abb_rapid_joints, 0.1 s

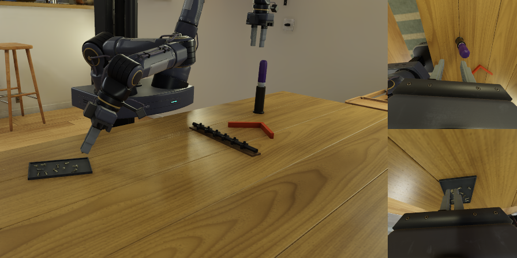R joints -15 91 -104 86 64 67 51, 445 -503 47, -21 -41 -89, 89 -45 0, 6. L joints -33 1 -41 97 -20 80 -105, 372 338 284, -1 -1 -100, 98 -18 -1, 38. Torso joints 455. Base. Camera 1264 -976 397, -65 70 -30, 72 69 5
T_ROB_R: MoveAbsJ [-15.1,90.5,-104.3,85.7,64.1,66.7,51.4], vmax, fine, tool0;
T_ROB_R: g_MoveTo 6.2;
T_ROB_L: MoveAbsJ [-33.3,0.9,-41.0,97.3,-19.6,80.0,-105.0], vmax, fine, tool0;
T_ROB_L: g_MoveTo 38.4;
Set_torso [454.6];
Set_base [0.0,0.0,0.0];

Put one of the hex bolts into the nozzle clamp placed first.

T_ROB_R: MoveAbsJ [-18.3,87.2,-103.2,86.1,65.8,71.2,49.9], vmax, fine, tool0;
T_ROB_R: g_MoveTo 0.3;
T_ROB_L: MoveAbsJ [-33.2,1.1,-41.2,97.9,-19.6,79.3,-105.0], vmax, fine, tool0;
Set_torso [457.1];
